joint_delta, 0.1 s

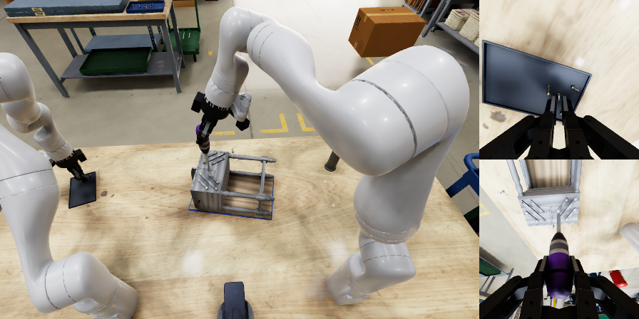R joints 84 24 64 88 -41 70 -119, 410 63 340, 10 37 -92, -97 26 0, 33. L joints -19 49 18 90 -19 44 -80, 519 587 28, 0 0 -100, 82 57 0, 8. Camera -84 -5 821, 63 -4 -77, -7 -100 0

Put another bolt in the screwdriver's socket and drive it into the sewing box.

R500499500499501501499489 L500501500500500499500495
